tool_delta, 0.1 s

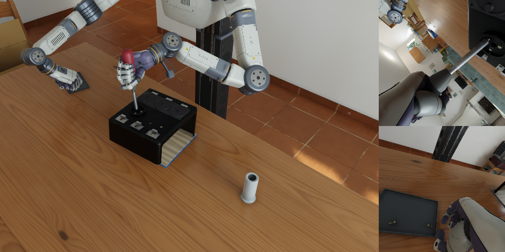R -522 825 1178, -10 98 15, 98 7 21, 4, tips 17 33 107, 18 60 108, 7 43 74, -10 40 66, -21 39 60. L -204 574 840, -21 7 -97, 96 -19 -22, 0, tips 36 -65 102, 20 -35 73, 5 -33 72, -9 -28 69, -21 -28 67. Base. Camera 1611, 0 66 75, 100 0 0

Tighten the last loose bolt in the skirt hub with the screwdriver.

R500500500i500500500m500500500r500499500l500500500 L499501499500500500500t497491494i502493480m500486487r499486483l498487479 B500500500
